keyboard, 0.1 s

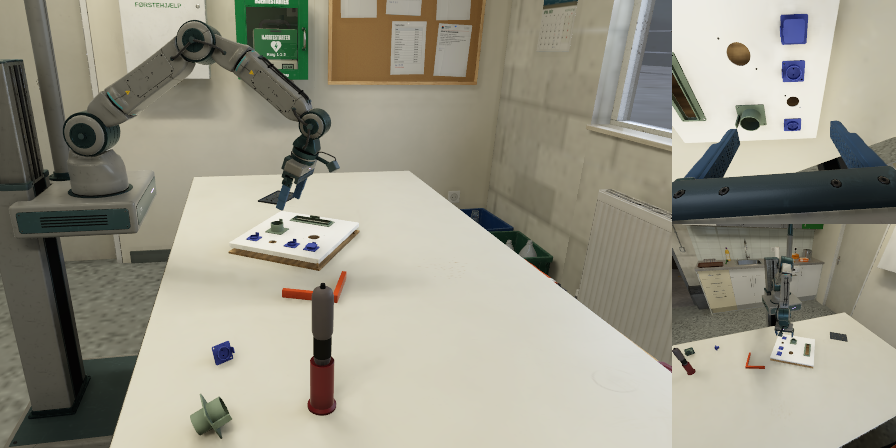R -121 412 1315, -32 94 11, -33 0 -94, 100. Base. Camera 569, 1 34 94, 100 -2 0

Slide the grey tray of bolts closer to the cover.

> a3 f2 w19 q3 l1 z10
